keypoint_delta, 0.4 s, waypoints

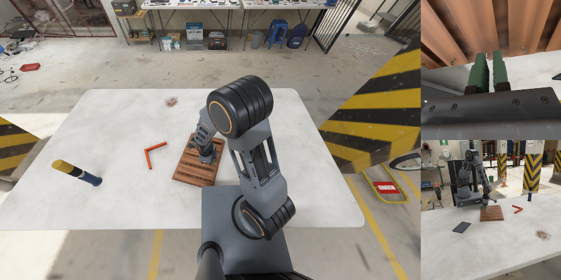R 5 677 315, 22 97 -6, 27 -1 96, 10. Base. Camera 733, 0 83 55, 100 0 0

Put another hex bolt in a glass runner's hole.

R651473572398501552407498549 B500500500
